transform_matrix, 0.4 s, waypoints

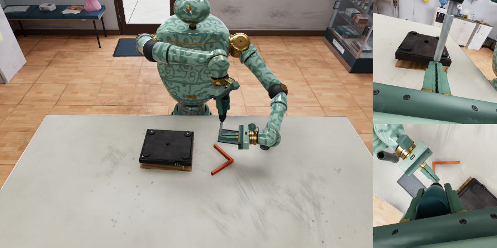R 541 139 290, 16 19 -97, 77 -63 0, 37. L 539 147 126, -15 -98 -16, -99 15 1, 2. Base. Camera 1397 13 991, -73 -3 -68, -3 100 0
right matrix: 0.614 0.773 0.156 0.541 0.750 -0.634 0.190 0.139 0.246 0.000 -0.969 0.290; gripper: 0.037
left matrix: -0.019 -0.988 -0.150 0.539 -0.158 0.151 -0.976 0.147 0.987 0.006 -0.159 0.126; gripper: 0.002
base: 0.000 0.000 0.000

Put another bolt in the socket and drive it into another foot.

right matrix: 0.614 0.774 0.157 0.540 0.750 -0.634 0.191 0.140 0.247 0.001 -0.969 0.283; gripper: 0.027
left matrix: -0.016 -0.988 -0.151 0.539 -0.122 0.152 -0.981 0.147 0.992 0.003 -0.123 0.127; gripper: 0.000
